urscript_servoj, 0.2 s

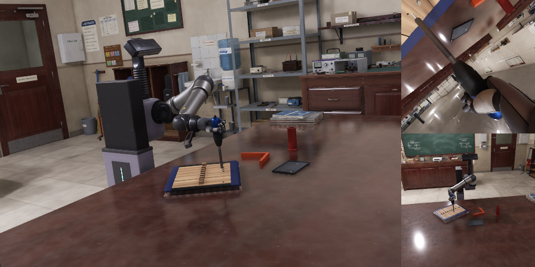R joints 1 121 27 96 -32 85 -25, -231 -672 205, -53 -84 -6, 85 -53 0, 0, tips 12 50 97, 17 40 99, 4 30 99, -9 38 95. Torso joints 603. Base. Camera -1496 -1586 526, 76 61 -20, 60 -79 -11
servoj([0.0105, 2.1107, 0.4640, 1.6832, -0.5541, 1.4887, -0.4286])
rq_move(255)
set_thumb([0.012, 0.050, 0.097])
set_index([0.017, 0.040, 0.099])
set_middle([0.004, 0.030, 0.099])
set_ring([-0.009, 0.038, 0.095])
set_torso([0.603])
set_base([0.000, 0.000, 0.0000])

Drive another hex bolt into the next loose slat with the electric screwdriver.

servoj([0.0222, 2.0973, 0.4582, 1.6665, -0.5450, 1.4820, -0.4352])
set_thumb([0.021, 0.062, 0.090])
set_index([0.017, 0.037, 0.099])
set_middle([0.004, 0.028, 0.099])
set_base([0.000, 0.000, -0.0002])
